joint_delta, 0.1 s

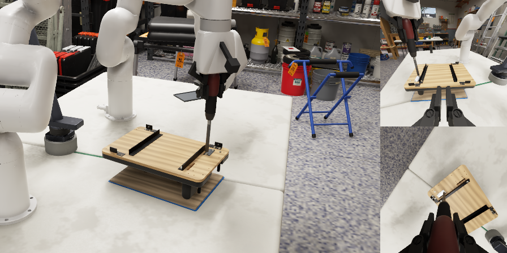R joints -77 -40 86 97 39 85 56, 488 -46 288, 3 -2 -100, -77 -64 -1, 34. L joints -1 14 -11 129 64 98 -148, 419 172 203, -26 -95 -18, -97 26 0, 8. Camera 670 -1010 610, -22 89 -40, 96 26 5

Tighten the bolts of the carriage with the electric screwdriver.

R496503500491497507502466 L500500500500500500500501
